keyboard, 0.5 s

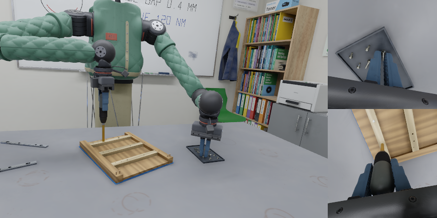R -226 190 777, 0 100 0, 56 0 -83, 31. L 183 342 734, 1 100 4, -93 -1 35, 7. Camera 362, 2 23 97, 100 -7 0

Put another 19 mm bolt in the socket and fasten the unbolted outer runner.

R> x30 L> a1 f3
